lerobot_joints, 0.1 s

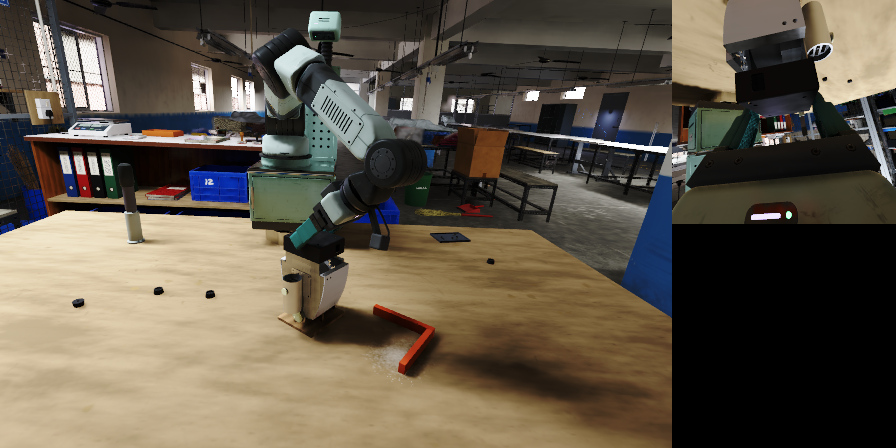R joints -5 68 38 68 133 -103 -4, 465 90 183, -43 -57 -70, 80 -61 0, 75. Camera 1076 125 413, -95 1 -32, 0 100 4
{"j1.pos": -4.6, "j2.pos": 68.0, "j3.pos": 38.3, "j4.pos": 68.0, "j5.pos": 133.3, "j6.pos": -103.1, "j7.pos": -4.3, "grip.pos": 79}

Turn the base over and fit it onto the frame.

{"j1.pos": -4.6, "j2.pos": 68.2, "j3.pos": 38.2, "j4.pos": 68.0, "j5.pos": 133.2, "j6.pos": -102.9, "j7.pos": -4.3, "grip.pos": 71}
